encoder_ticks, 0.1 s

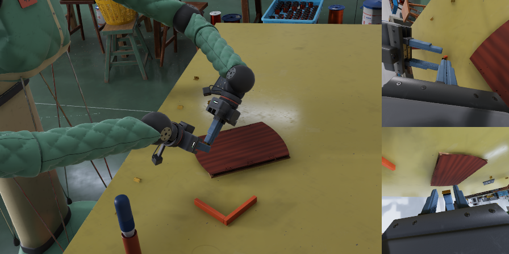R joints 60 57 -91 112 -116 25 -2, 707 -156 906, 37 64 -68, -87 49 -1, 38. L joints 56 22 -75 84 102 -68 19, 725 -123 907, -36 -63 -69, 34 60 -72, 0. Torso joints 831. Camera 1040 -1172 1655, -28 80 -54, 96 28 -9
2732,2697,1011,3327,734,2337,2030,38,2682,2303,1198,3006,3205,1275,2261,0,831

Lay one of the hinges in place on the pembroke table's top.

2758,2728,993,3362,743,2378,1972,38,2694,2323,1187,3031,3185,1273,2320,0,831
